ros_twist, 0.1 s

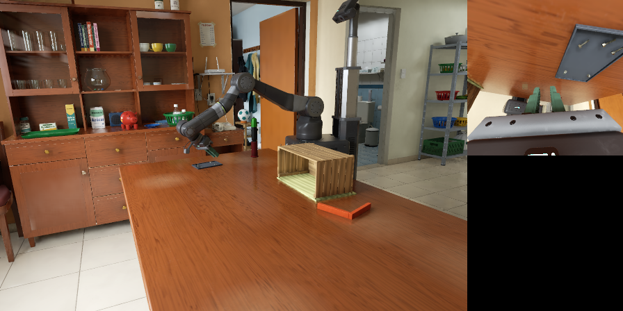R 606 91 834, -65 -26 -71, 53 -83 -18, 20. Base. Camera 626 1699 1210, -7 -97 -23, -100 8 -3

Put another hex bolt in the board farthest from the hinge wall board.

twist: {linear: {x: 0.025, y: -0.109, z: -0.103}, angular: {x: -0.53, y: -0.01, z: -0.51}}
gripper: {position: 0.020}
cmd_vel: {linear: {x: 0.000, y: 0.000}, angular: {z: 0.00}}
